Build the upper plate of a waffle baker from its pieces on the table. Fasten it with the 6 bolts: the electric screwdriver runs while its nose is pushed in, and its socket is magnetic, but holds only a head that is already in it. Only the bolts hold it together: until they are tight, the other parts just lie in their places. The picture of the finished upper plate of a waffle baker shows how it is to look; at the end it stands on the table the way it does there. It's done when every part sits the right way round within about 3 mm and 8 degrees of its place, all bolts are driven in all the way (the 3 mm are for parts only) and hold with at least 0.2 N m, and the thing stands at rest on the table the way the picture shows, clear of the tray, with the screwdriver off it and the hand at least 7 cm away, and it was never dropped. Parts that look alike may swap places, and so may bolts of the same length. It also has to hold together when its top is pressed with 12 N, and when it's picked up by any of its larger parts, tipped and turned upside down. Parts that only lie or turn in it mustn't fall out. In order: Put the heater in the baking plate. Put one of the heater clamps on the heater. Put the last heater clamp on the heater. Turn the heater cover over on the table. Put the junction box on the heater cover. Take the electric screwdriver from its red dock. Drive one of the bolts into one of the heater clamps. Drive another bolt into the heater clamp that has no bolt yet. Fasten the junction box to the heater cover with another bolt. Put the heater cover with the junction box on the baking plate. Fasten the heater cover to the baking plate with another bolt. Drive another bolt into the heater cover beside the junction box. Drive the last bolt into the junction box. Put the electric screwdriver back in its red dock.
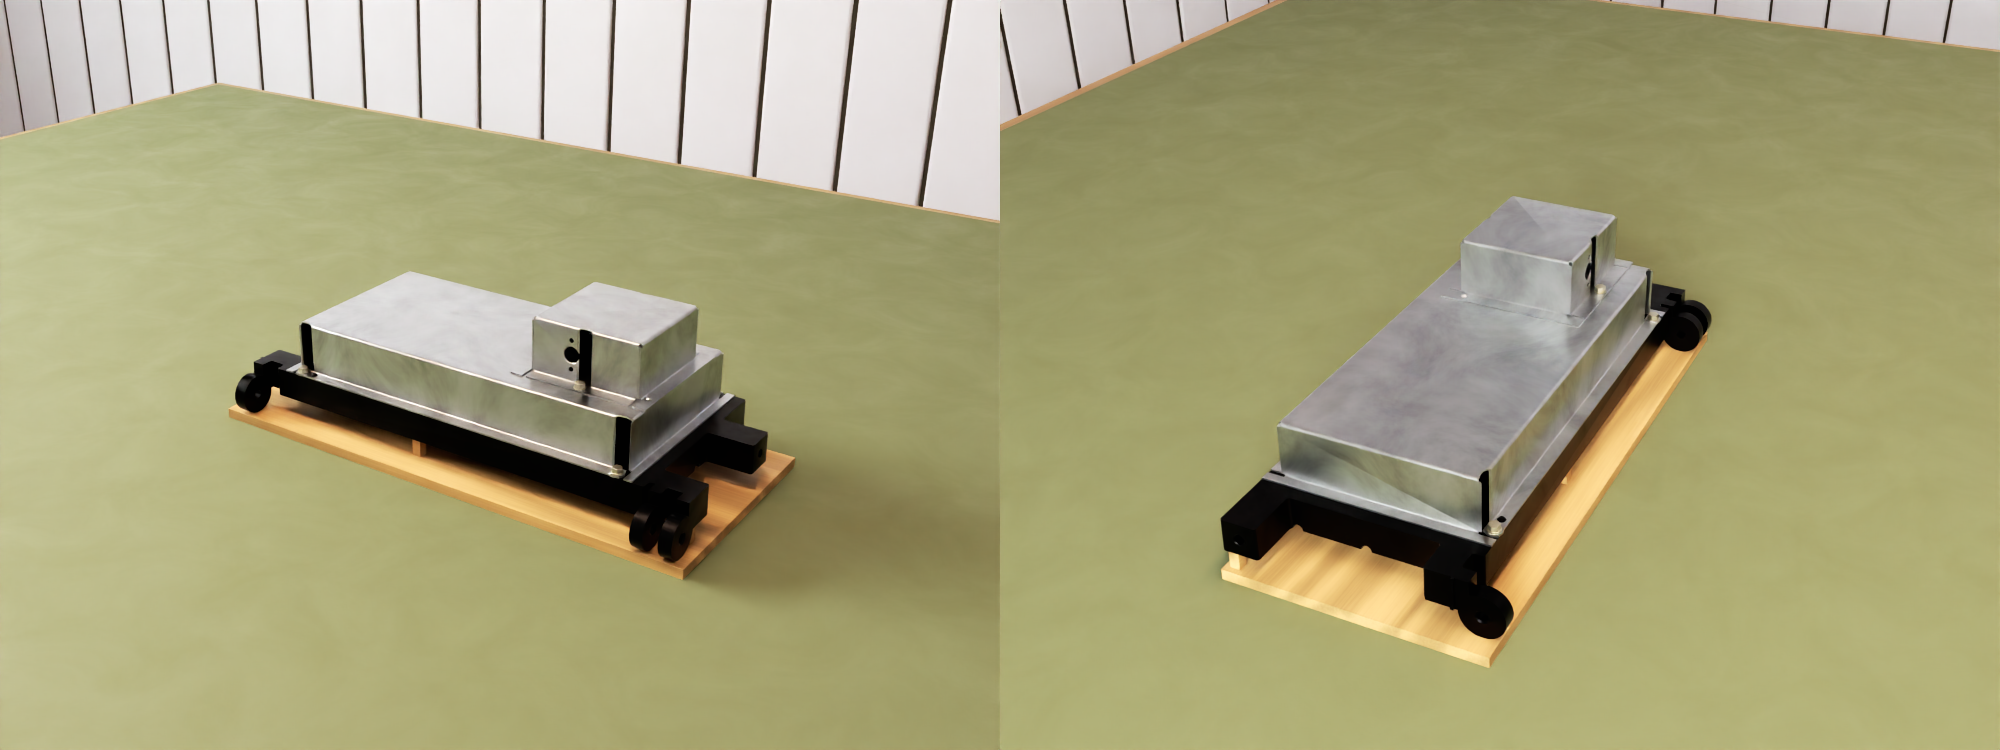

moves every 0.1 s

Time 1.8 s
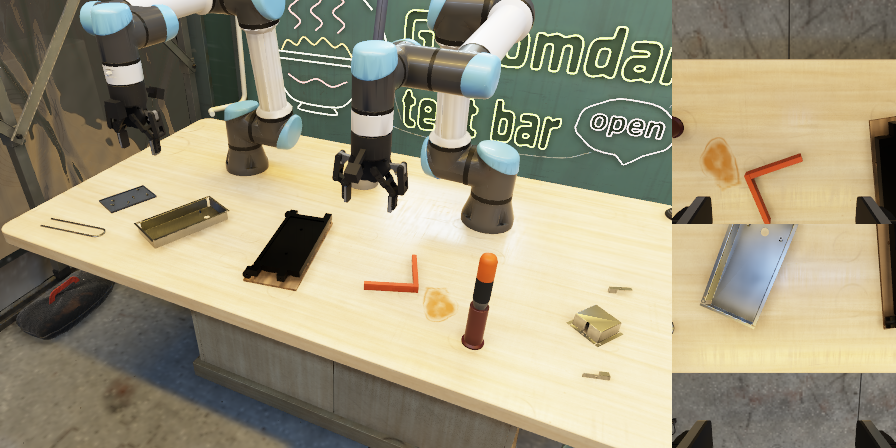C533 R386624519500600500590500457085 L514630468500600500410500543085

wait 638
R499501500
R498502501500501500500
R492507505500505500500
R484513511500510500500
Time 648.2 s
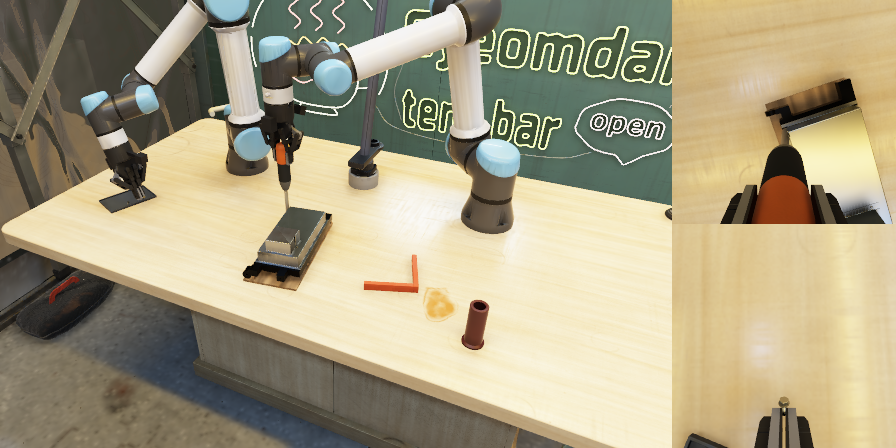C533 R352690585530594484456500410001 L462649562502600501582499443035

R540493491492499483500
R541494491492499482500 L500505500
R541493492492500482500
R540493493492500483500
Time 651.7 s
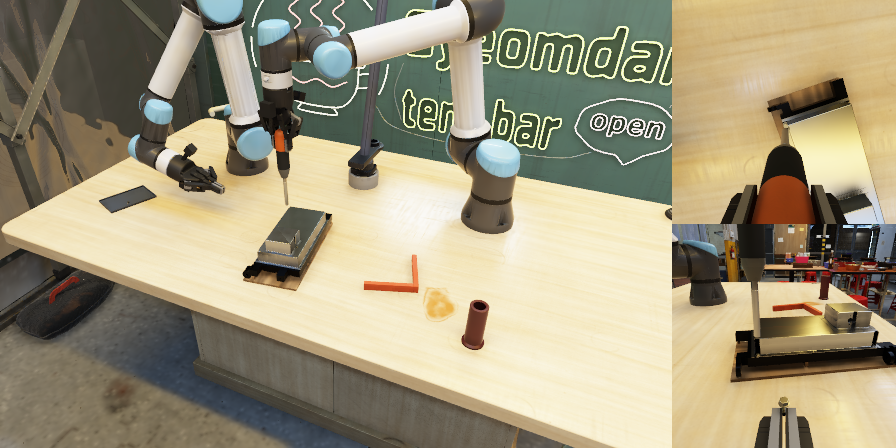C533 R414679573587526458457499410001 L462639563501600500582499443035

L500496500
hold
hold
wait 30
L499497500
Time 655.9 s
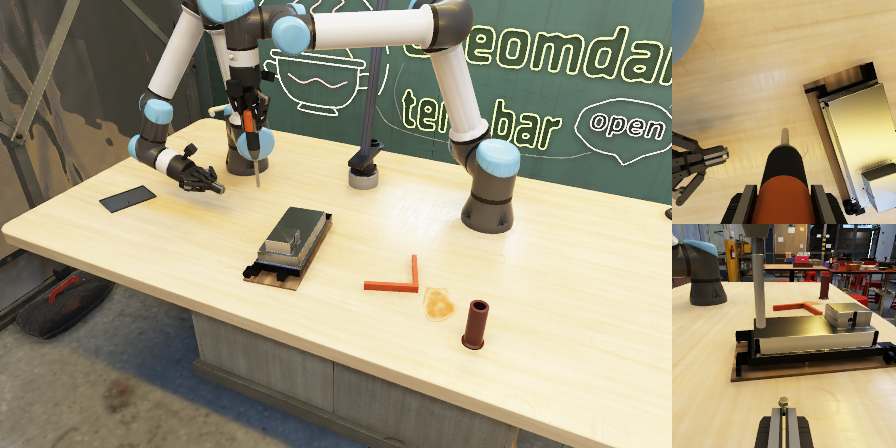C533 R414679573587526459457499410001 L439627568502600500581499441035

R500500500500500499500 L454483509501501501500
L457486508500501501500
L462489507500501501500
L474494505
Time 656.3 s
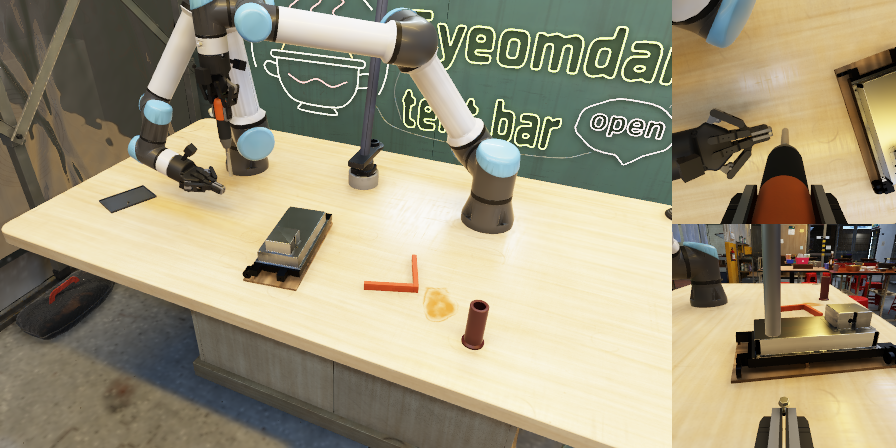C533 R414679573587525459457500410001 L421621571501600501580500440035

L484498503501501501500
L492500501
L497500500
hold
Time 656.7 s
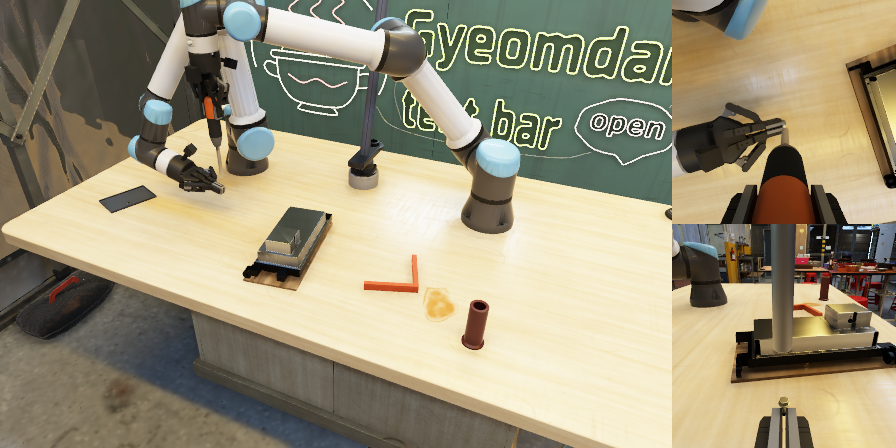C533 R414679573587525459457500410001 L416621572500600501579501439035

hold
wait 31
L500500500
L500503500500499500500
L500508501
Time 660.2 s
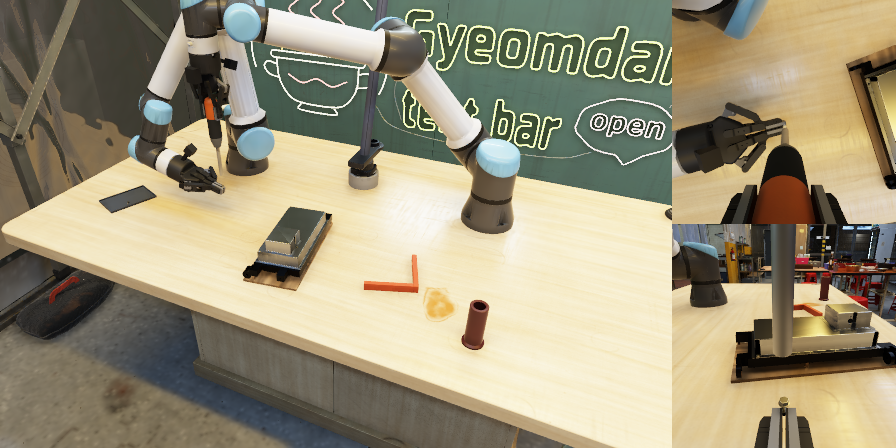C533 R414679573587525459457500410001 L416622572500600501580501440035

L500514501500498500500
L500517501
L500513500500499500500
R500499500 L499506500
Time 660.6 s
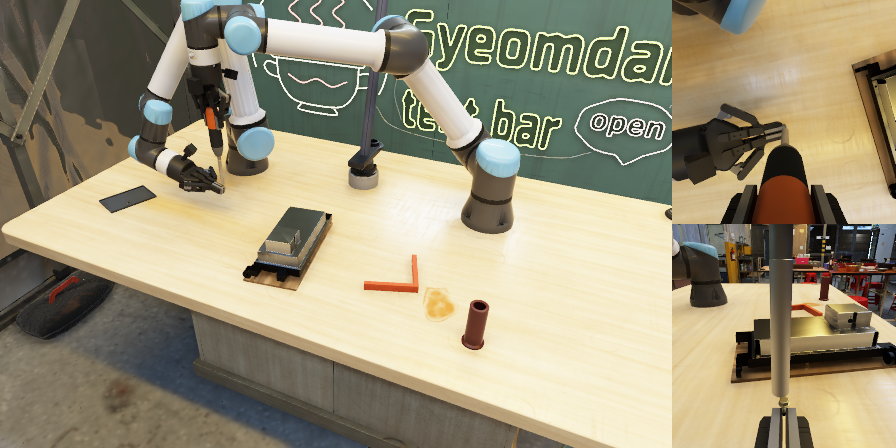C533 R414679573587525459457500410001 L416629572500600502581500441035

hold
hold
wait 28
L500500499
L500500499500498500500
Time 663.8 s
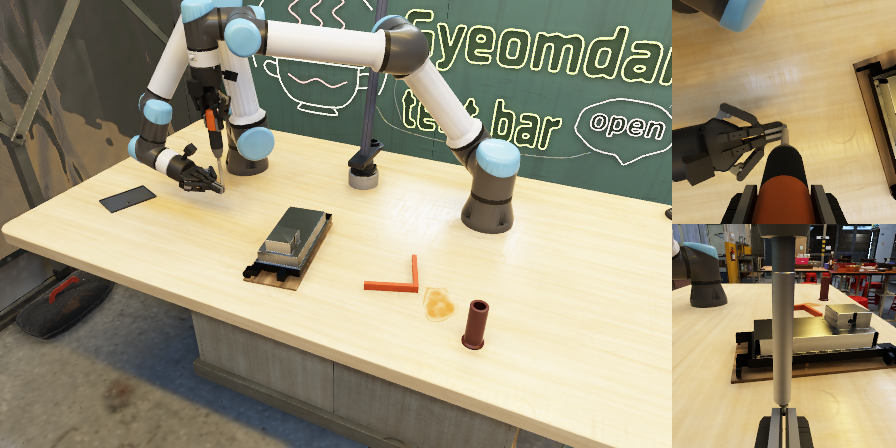C533 R414679573587525459457500410001 L416630572500600501581501442035

L501500500500494500500
L501500500500492500500
L500500501500492500500
L500500501500498500500
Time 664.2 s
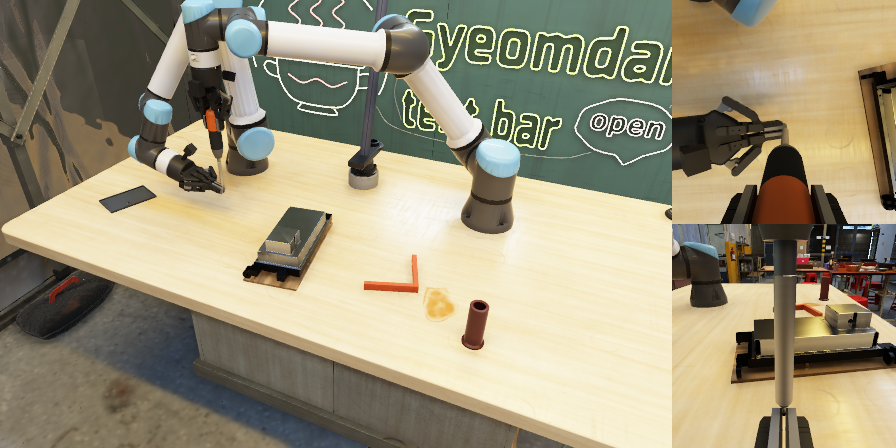C533 R414679573587525459457500410001 L416630572500600501587501451035

L499500500500507500500
L499500499500514500500
L500500499500516500500
L501499500500511500500
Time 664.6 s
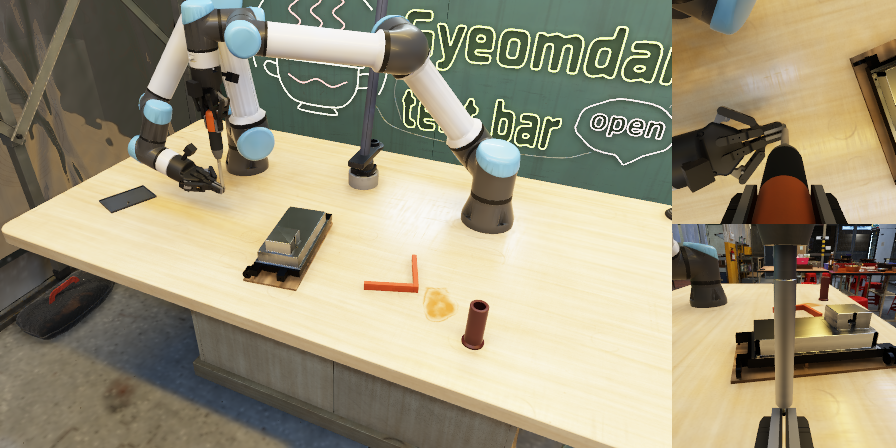C533 R414679573587525458457500410001 L416630572500600501576500435035

L500499500500501500500
L500499500500495500500
hold
hold
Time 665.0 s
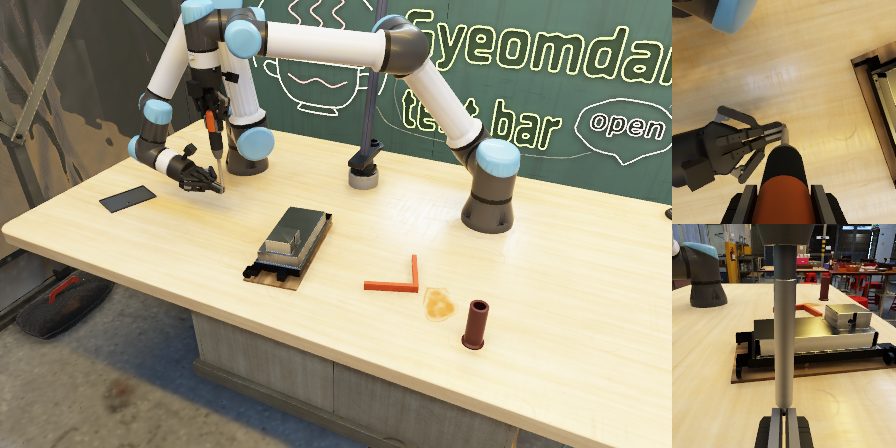C533 R414679573587525459457500410001 L416630572500600501578501437035

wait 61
R500501500500500500514
R500501500500500500505
L500499500
hold
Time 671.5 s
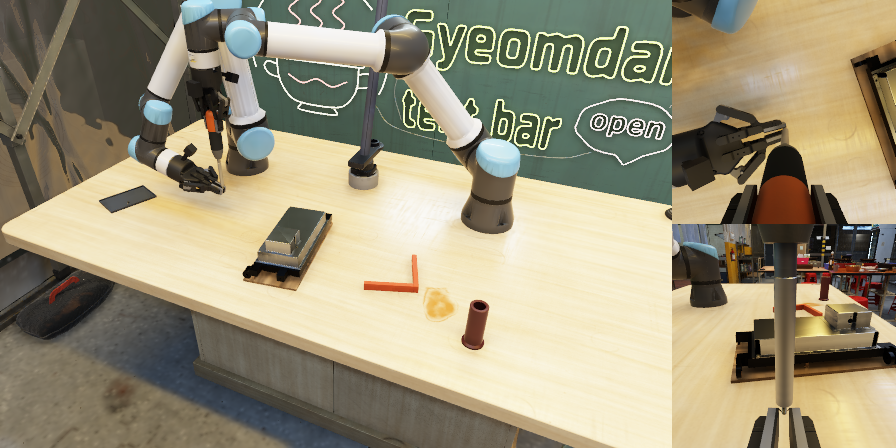C533 R414679573587525459457500410011 L416630572500600501578501437035

hold
hold
hold
hold
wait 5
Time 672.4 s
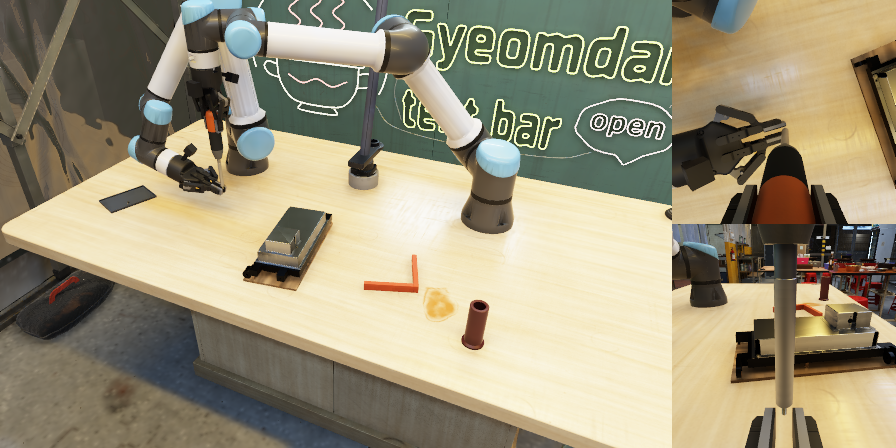C533 R414679573587525459457500410011 L416630572500600501578500437035

L500498500
R497500502 L501495500
R493500503499500501500 L502491499
R486500506497499505500 L505488491500499500500
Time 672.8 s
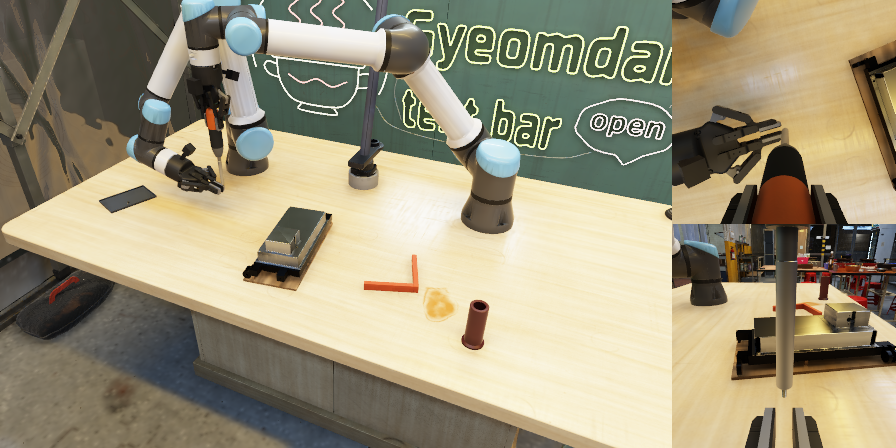C533 R412679574587526458457498410011 L417628572500600501578501437035

R479501509495497509505 L509488481
R470502509491494517500 L515492470
R465504509487491524500 L519499462500499499500
R462505510484488528500 L520502456
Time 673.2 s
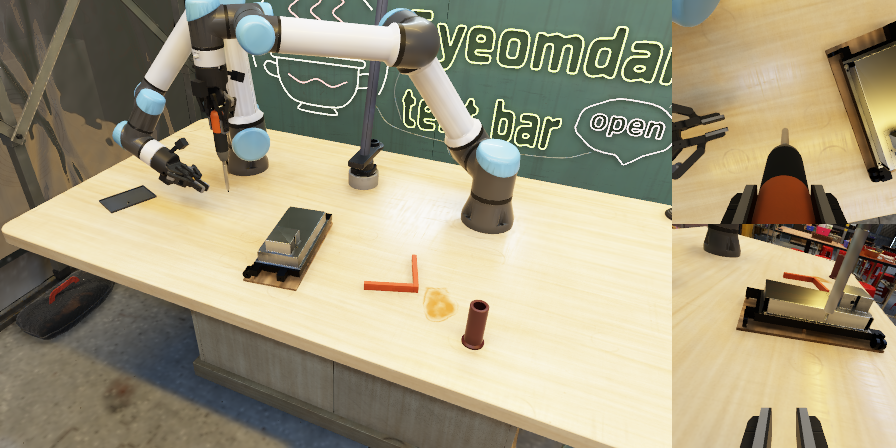C533 R398680579581544461471473408016 L423626558501600501579500439035

R463507510485485529500 L520505456500499499500
R463507510486483530500 L521505456500498500500
R462505509486481530500 L522505455500498500500
R462504509488479528500 L522506456
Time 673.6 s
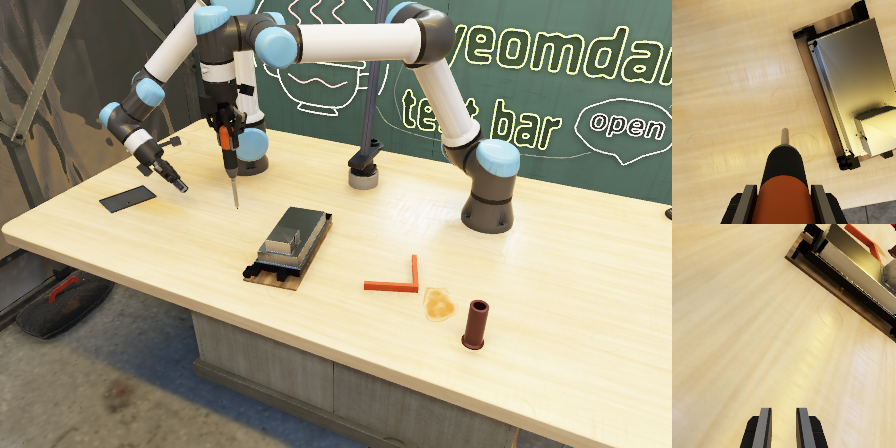C533 R382683583566568468511449415016 L433629538501600502580500440035

R460504509489477529500 L523508454499499499500
R461505508491476528500 L522506456499498499500
R462505507493474527500 L521505456
R462505507495473526500 L519506459500499499500
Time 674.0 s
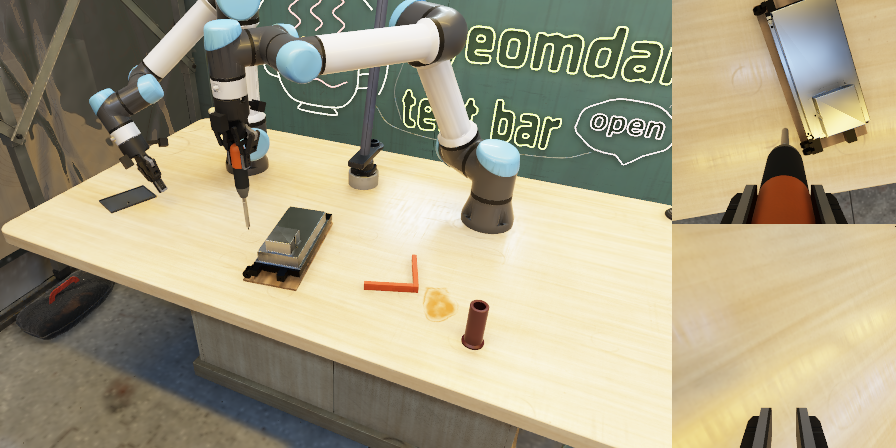C533 R365685587545587479560453435016 L442632519502600501581499442035

R461504507496472525500 L517509465500499499500
R461503507498472524500 L511508477
R460503507500471524500 L506506487
R461506507503471522500 L501503496
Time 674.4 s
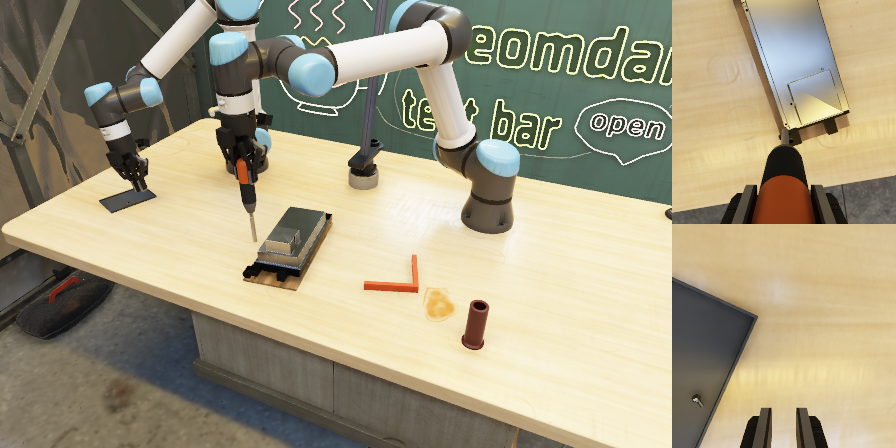C533 R347686590519598491593479470016 L446636510502600502582499442035

R462508508504472520500
R471509507504478515500
R480509506504483511500
R489508504503490507500
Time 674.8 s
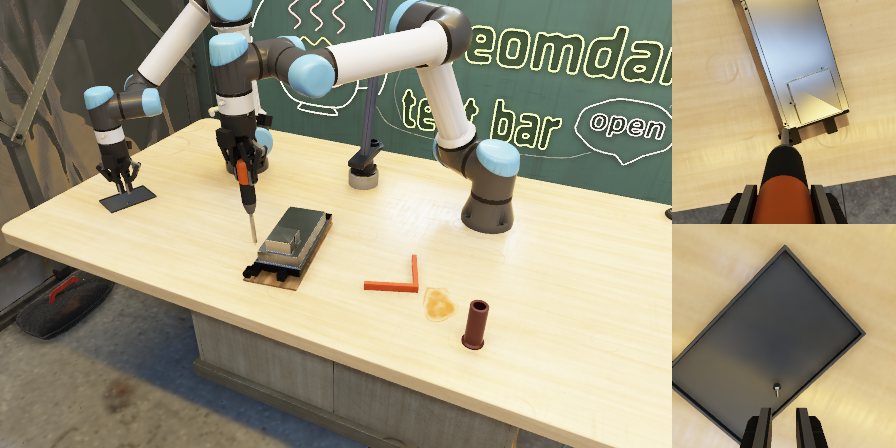C533 R336690593502600499600498499016 L446636510502600501582499442035

R496505502501496504500
hold
hold
hold
hold
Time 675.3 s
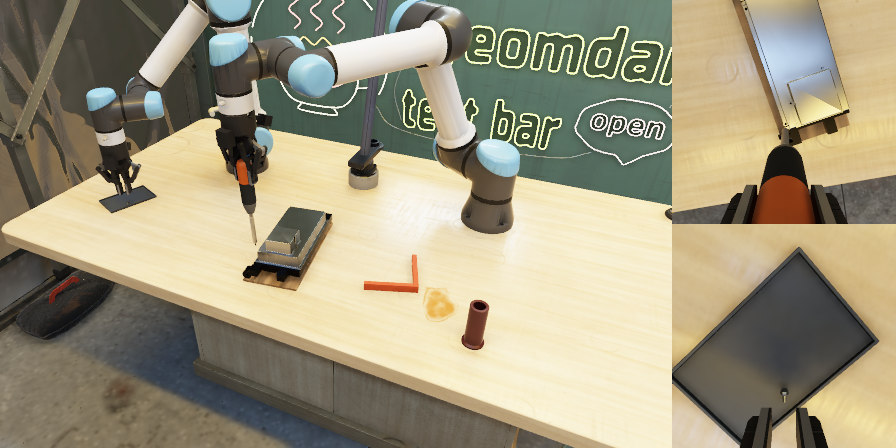C533 R335691593500600500600500500016 L446636510502600501582499442035

hold
hold
hold
hold
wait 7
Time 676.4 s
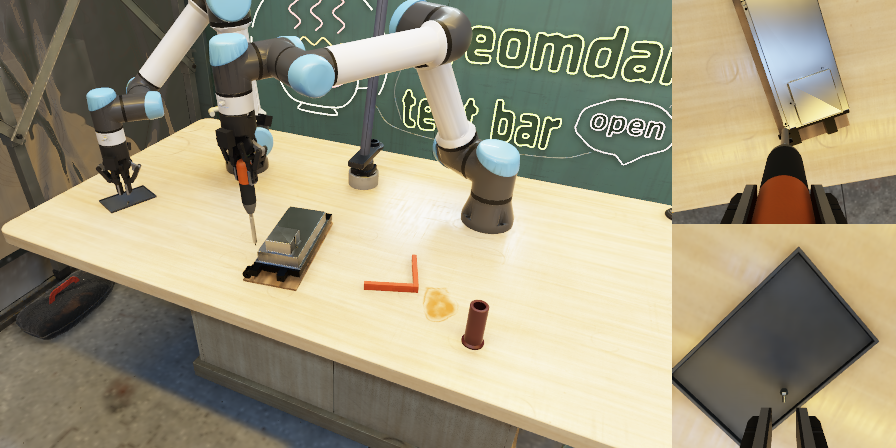C533 R335691593500600500600500500016 L446636510502600501582499442035

hold
hold
hold
hold
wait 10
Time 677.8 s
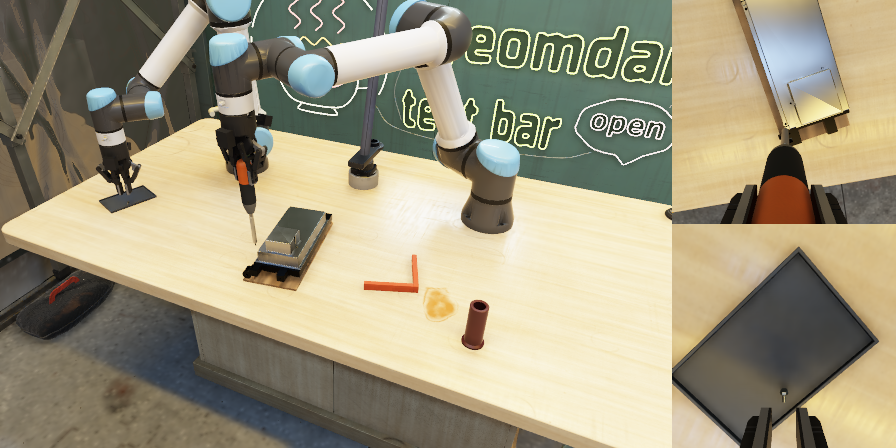C533 R335691593500600500600500500016 L446636510502600501582499442035

hold
hold
hold
hold
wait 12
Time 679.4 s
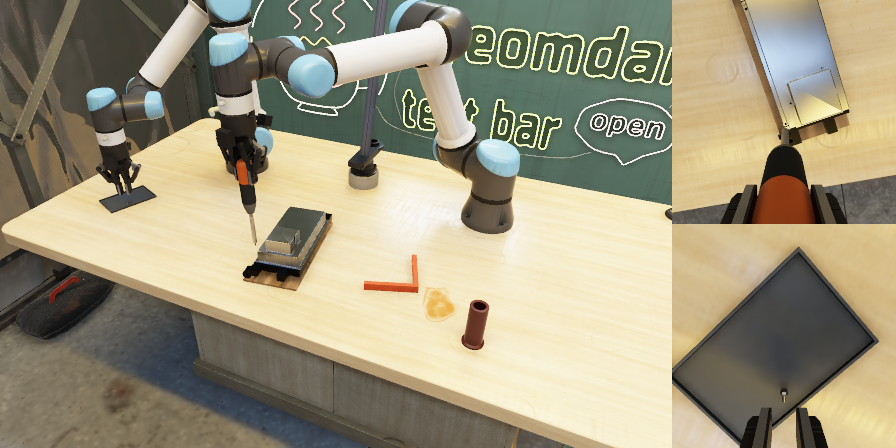C533 R335691593500600500600500500016 L446636510502600501582499442035

hold
hold
hold
hold
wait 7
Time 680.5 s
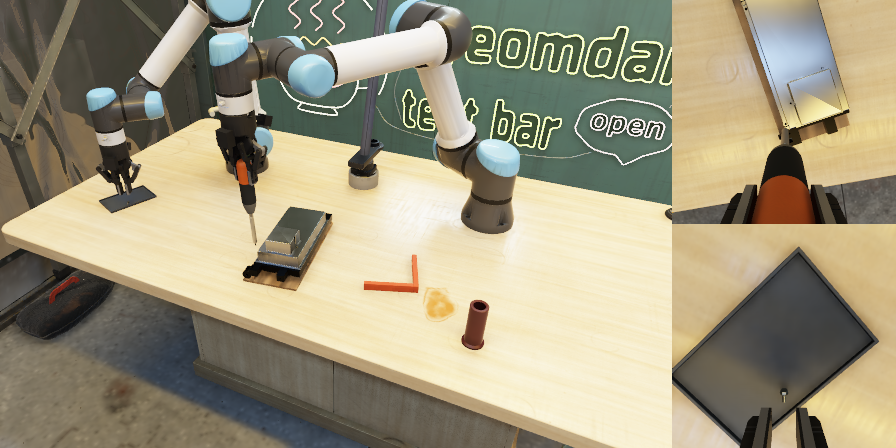C533 R335691593500600500600500500016 L446636510502600501582499442035

hold
hold
hold
hold
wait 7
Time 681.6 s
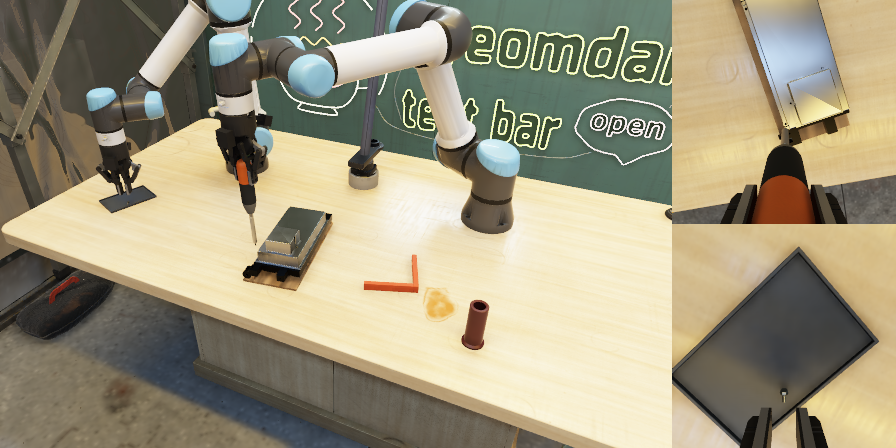C533 R335691593500600500600500500016 L446636510502600501582499442035

hold
hold
hold
hold
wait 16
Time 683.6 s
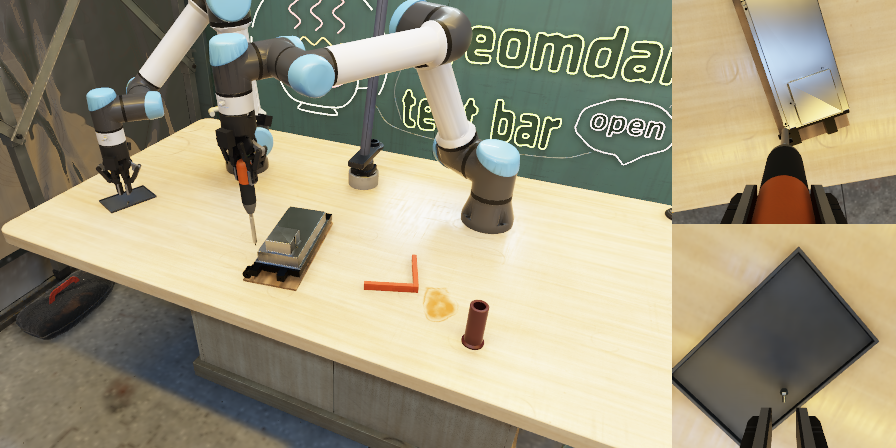C533 R335691593500600500600500500016 L446636510502600501582499442035

hold
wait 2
R500500500500500500484
R500502500
R500504500
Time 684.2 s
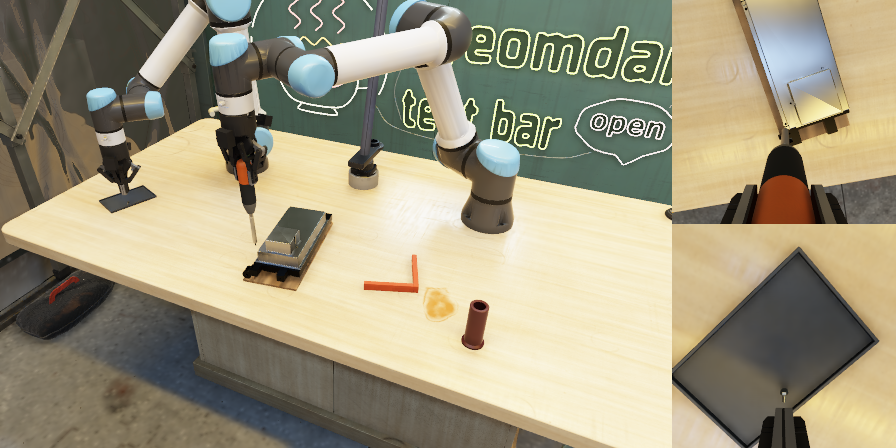C533 R335691593500600500600500500000 L446636510502600501582499442035

R500510500
R501514499
R501513499
R500508500
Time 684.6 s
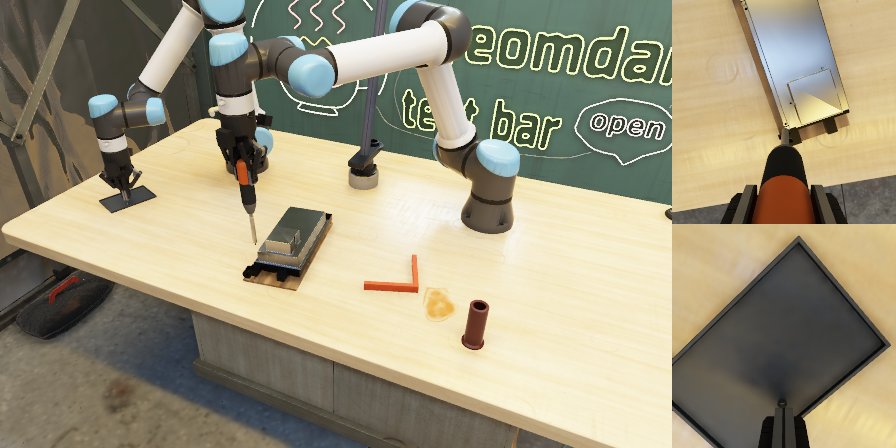C533 R336696593500600500600500500000 L446636510502600501582499442035

R500505500
hold
R500501500
hold
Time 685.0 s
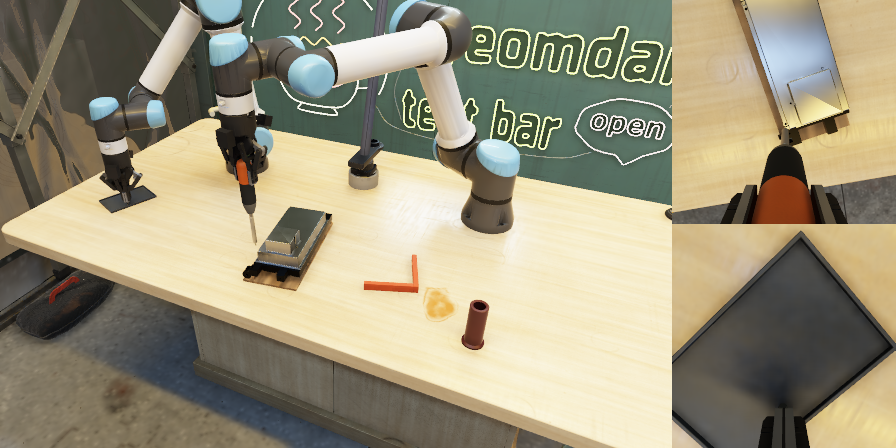C533 R336697593500600500600500500000 L446636510502600501582499442035

hold
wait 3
R500501500
hold
R500501500
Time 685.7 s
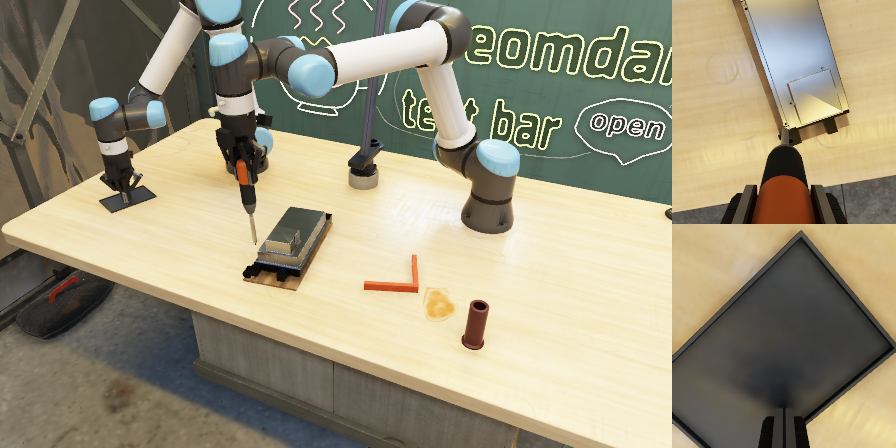C533 R336698593500600500600500500000 L446636510502600501582499442035

R500501500 L500499500
hold
R500501500
hold
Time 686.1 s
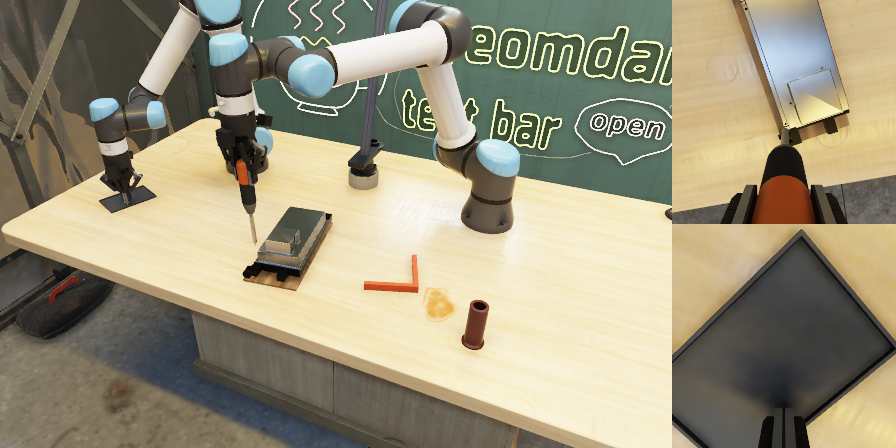C533 R336698593500600500600500500000 L446636510502600501582499442035

R500501501
R500501503
R500501505
R499501507
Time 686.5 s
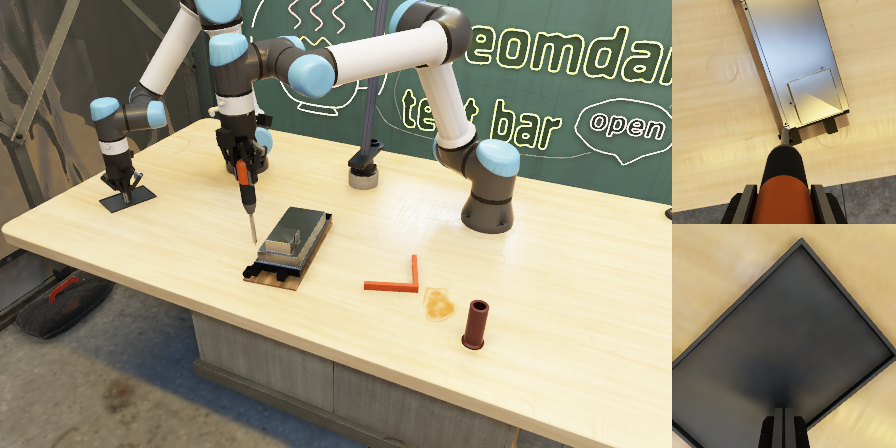C533 R336698594500600500600500501000 L446636510502600501582499442035

R499501508
R499501508
R500501508
R500501508
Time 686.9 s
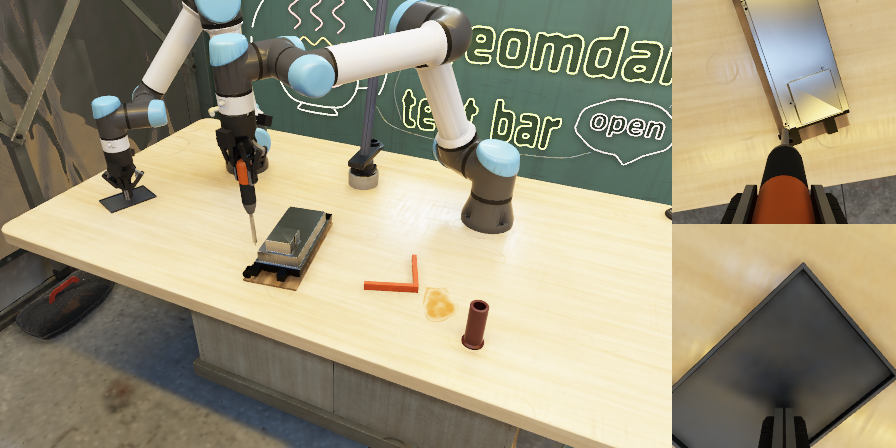C533 R335698598500600500600500500000 L446636510502600501582499442035

R499501506
R499501504
R500501502
hold
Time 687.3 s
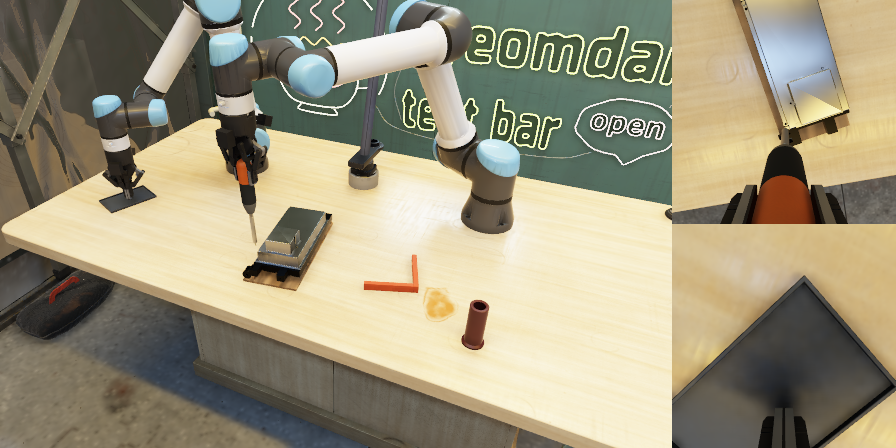C533 R335698599500600500600500500000 L446636510502600501582499442035

hold
hold
hold
hold
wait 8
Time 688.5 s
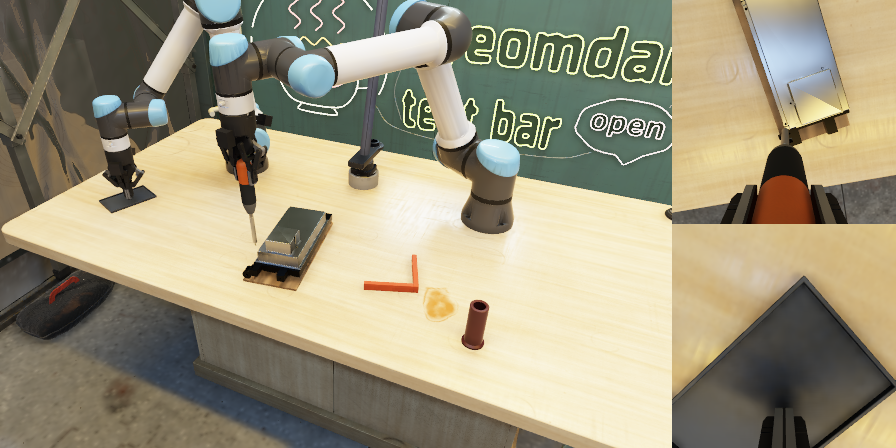C533 R335698599500600500600500500000 L446636510502600501582499442035

R500500500
hold
R499496499500500500514
R499489498500500500510
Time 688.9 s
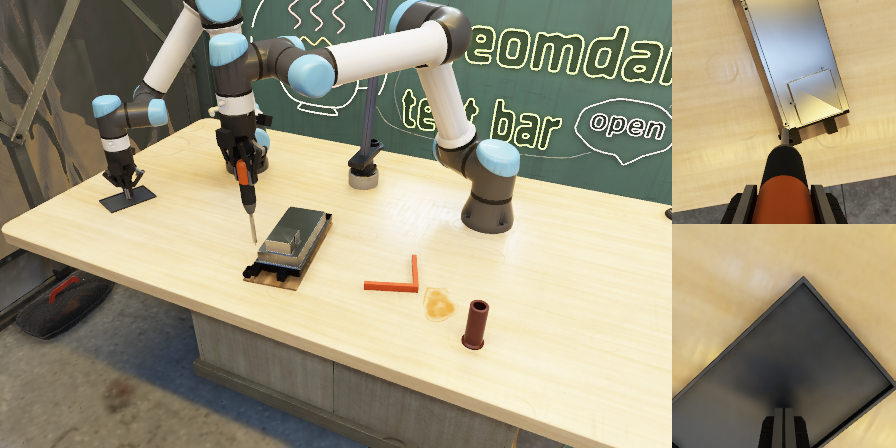C533 R335697599500600500600500500006 L446636510502600501582499442035

R500486496
R500488494
R500493495
R500498497500499500500
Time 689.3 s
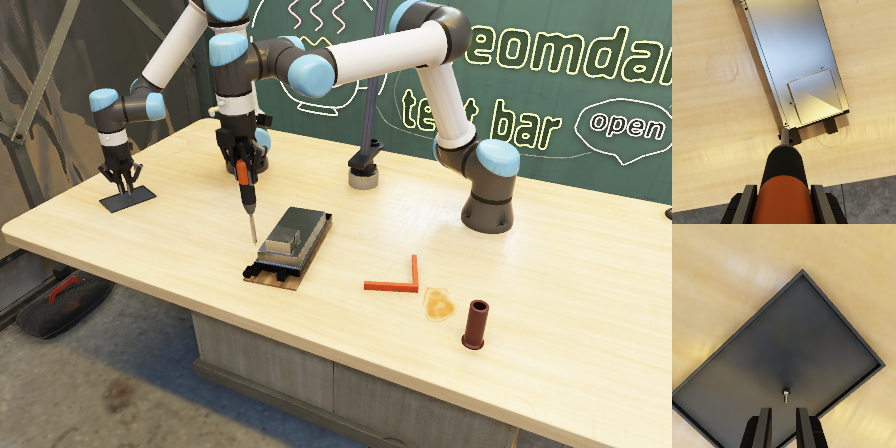C533 R335693597500600500600500500016 L446636510502600501582499442035

R501502499
R500502500
hold
hold
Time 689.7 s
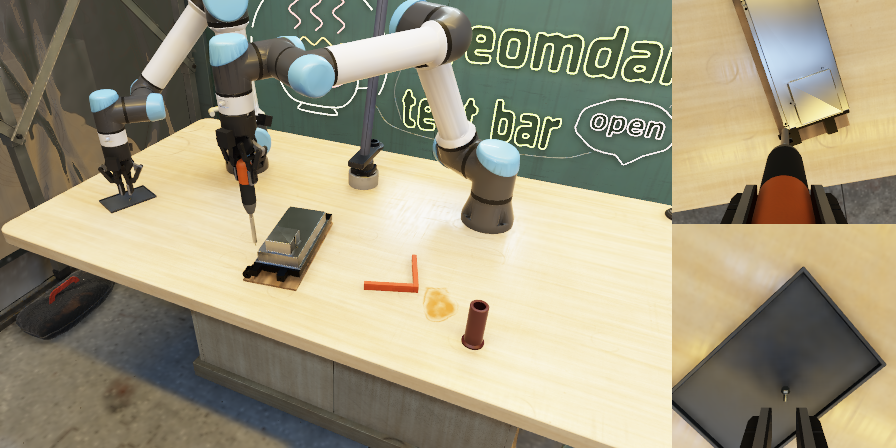C533 R335693597500600500600500501016 L446636510502600501582499442035

hold
hold
hold
hold
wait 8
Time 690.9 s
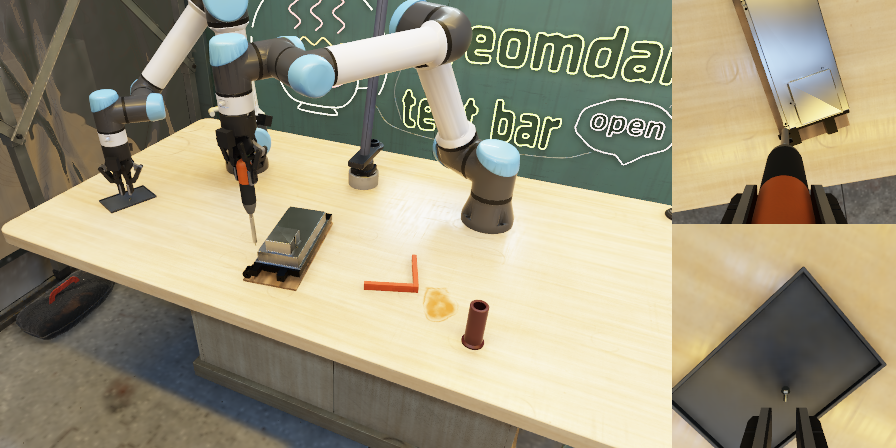C533 R335693597500600500600500501016 L446636510502600501582499442035

hold
hold
hold
hold
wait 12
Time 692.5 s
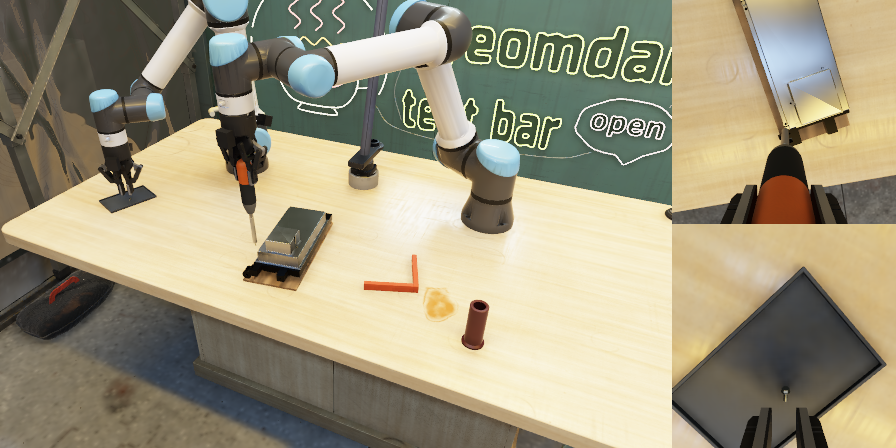C533 R335693597500600500600500501016 L446636510502600501582499442035

hold
hold
hold
hold
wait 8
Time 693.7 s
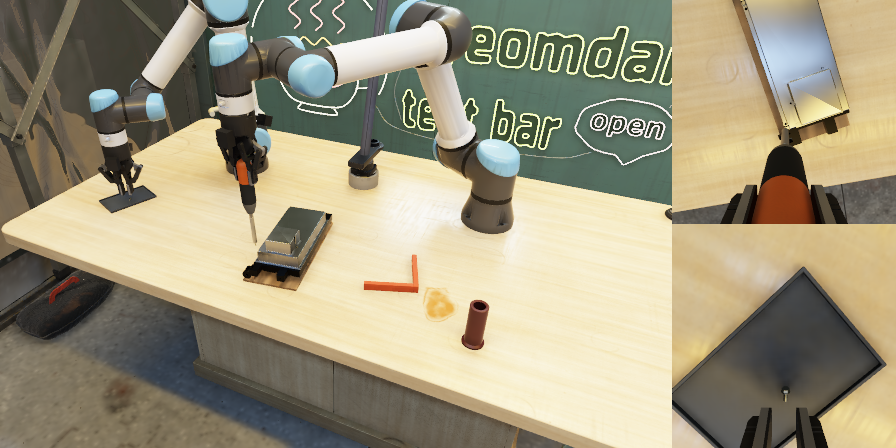C533 R335693597500600500600500501016 L446636510502600501582499442035

hold
hold
hold
hold
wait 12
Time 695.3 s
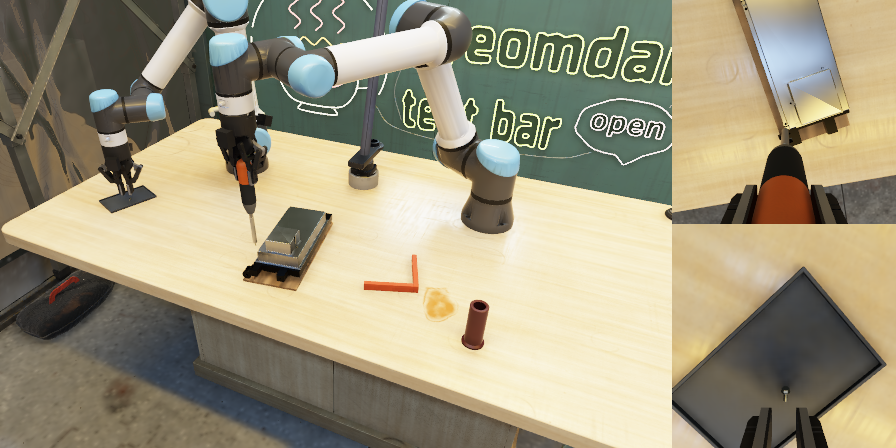C533 R335693597500600500600500501016 L446636510502600501582499442035

hold
hold
hold
hold
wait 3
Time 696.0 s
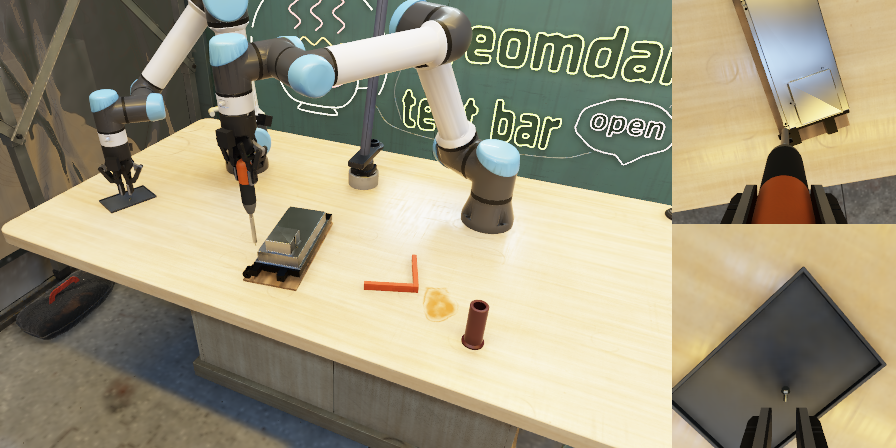C533 R335693597500600500600500501016 L446636510502600501582499442035

hold
hold
hold
hold
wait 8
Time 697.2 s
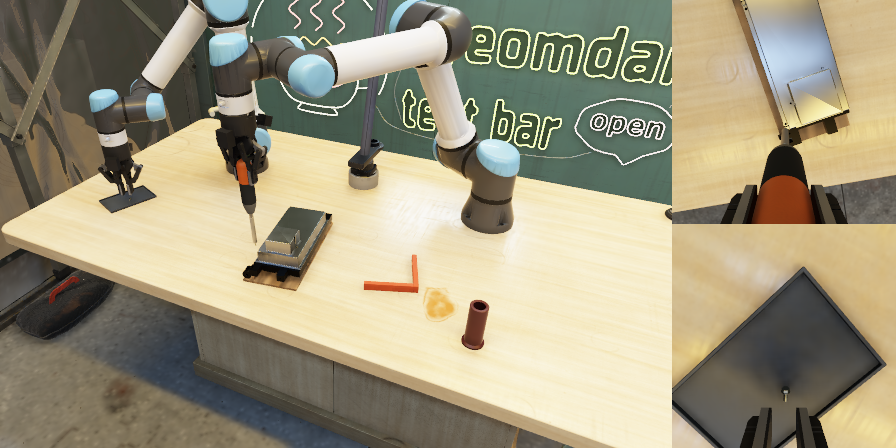C533 R335693597500600500600500501016 L446636510502600501582499442035

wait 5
R500500500500500500495
R500501499 L499501499
R501504498500501500500 L499504499
R501509498500502500500 L500511500
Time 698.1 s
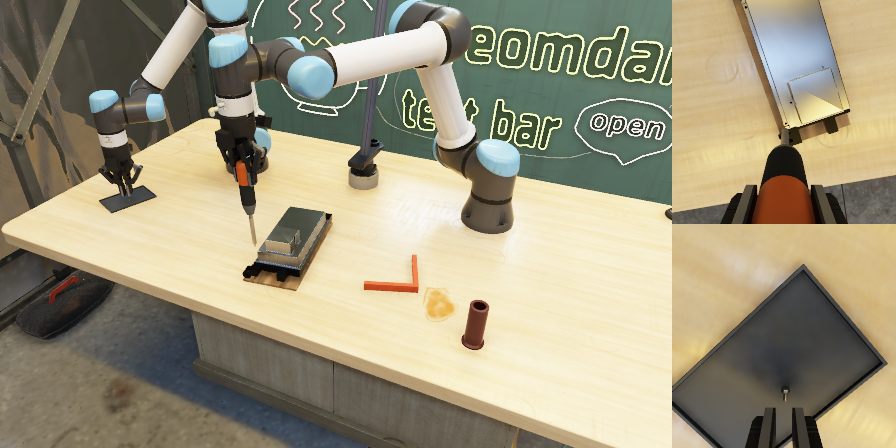C533 R335693597500600500600500501011 L446637510502600501582499442035

R500513498500502500500 L500518501
R500512498 L500520502
R500509498500501500500 L501517501
R500505499 L502511500
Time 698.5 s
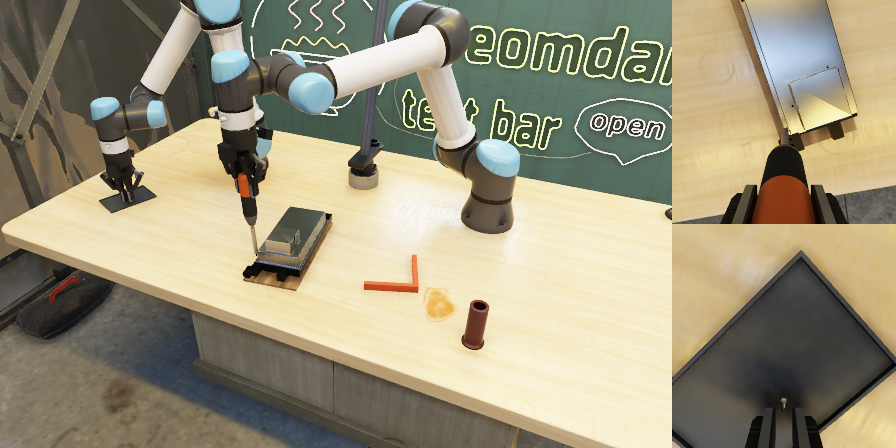C533 R335699596500600500600500498011 L446646510502600501582499442035

R501504500 L501506499
L500501499
R500501500 L500501499
L500501499
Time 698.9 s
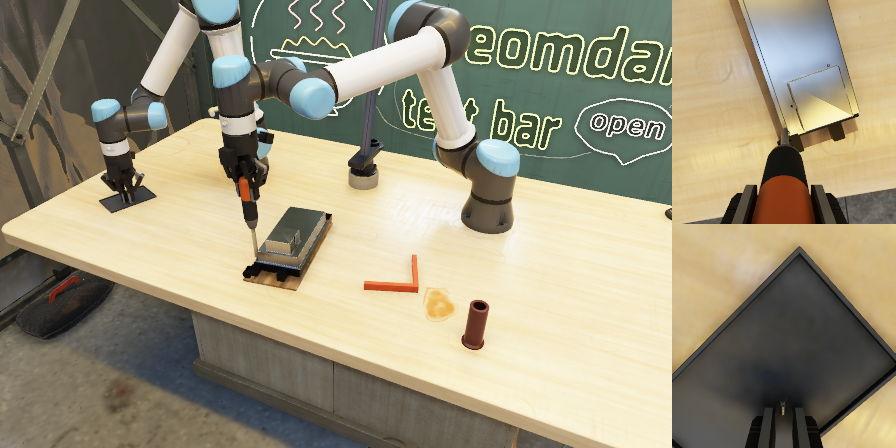C533 R335700596500600500600500498011 L446647510502600502582499442035

hold
R500501500500500500494
R500501500500500500494
R500501500500500500493
